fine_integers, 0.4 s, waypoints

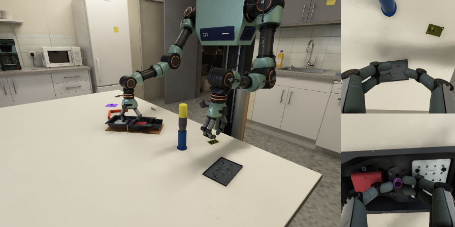R 564 -218 792, 0 0 -100, 68 -73 0, 17, tips 0 -18 130, 12 16 131, -12 16 131. L 451 293 872, 0 -1 -100, -100 0 0, 22, tips 0 20 130, 12 -19 131, -12 -19 130. Base. Camera 1013 710 1221, -59 -73 -35, -78 63 0
56443,-21791,79227,-29223,-11486,-2,1670,0,-1805,12977,1152,1573,13064,-1152,1577,13120,45109,29288,87237,22108,-22129,110,2223,0,2012,12970,1152,-1943,13069,-1152,-1900,13046,0,0,0

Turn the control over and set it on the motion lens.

56414,-21821,80226,-29223,-11487,-7,1628,0,-1739,12980,1152,1642,13061,-1151,1641,13114,45114,29291,87229,22111,-22127,110,2228,0,2066,12976,1152,-1952,13061,-1152,-1971,13040,-8,-11,0
